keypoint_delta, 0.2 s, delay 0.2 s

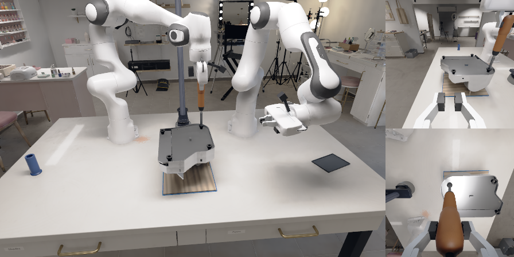R 30 316 994, 2 100 0, 7 0 -100, 35. L 266 406 810, -99 11 -7, -7 0 100, 14. Camera 695, -1 47 88, 100 2 0

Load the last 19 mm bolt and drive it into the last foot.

R500506500501499490499499510 L500500500500500500500500500
